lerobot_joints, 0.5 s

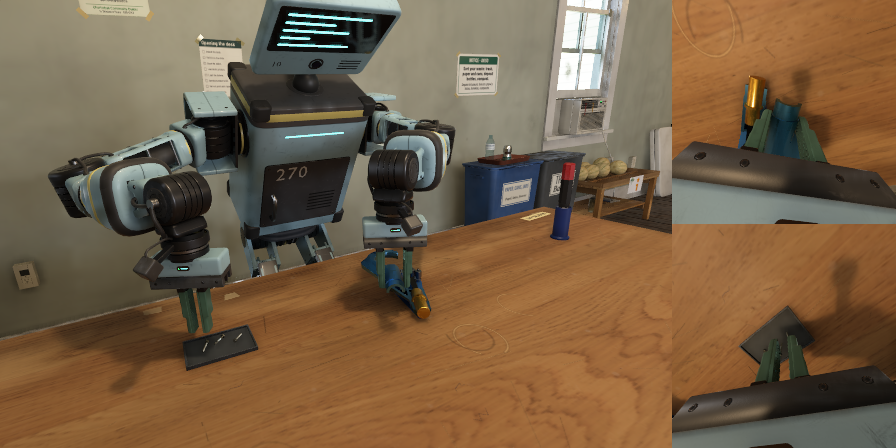R joints 96 60 -66 94 78 -93 61, 529 -390 819, 0 0 -100, -49 -87 0, 12. L joints 114 -3 -87 56 -98 88 30, 584 -47 826, 1 0 -100, -50 -87 0, 35. Torso joints 354. Base. Camera 1115 -438 1143, -85 44 -29, 47 88 -5
{"right_j1.pos": 96.1, "right_j2.pos": 60.0, "right_j3.pos": -66.1, "right_j4.pos": 94.4, "right_j5.pos": 78.0, "right_j6.pos": -93.0, "right_j7.pos": 60.7, "right_grip.pos": 11, "left_j1.pos": 113.7, "left_j2.pos": -3.4, "left_j3.pos": -87.3, "left_j4.pos": 56.1, "left_j5.pos": -97.8, "left_j6.pos": 88.4, "left_j7.pos": 29.7, "left_grip.pos": 32, "t1.pos": 354.2, "forward.pos": 0.0, "left.pos": 0.0, "turn_left.pos": 0.0}

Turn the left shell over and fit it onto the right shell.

{"right_j1.pos": 96.1, "right_j2.pos": 60.0, "right_j3.pos": -66.1, "right_j4.pos": 94.5, "right_j5.pos": 78.0, "right_j6.pos": -93.0, "right_j7.pos": 60.8, "right_grip.pos": 11, "left_j1.pos": 113.6, "left_j2.pos": -1.3, "left_j3.pos": -87.2, "left_j4.pos": 56.8, "left_j5.pos": -97.7, "left_j6.pos": 88.4, "left_j7.pos": 28.3, "left_grip.pos": 0, "t1.pos": 354.3, "forward.pos": 0.0, "left.pos": 0.0, "turn_left.pos": 0.0}
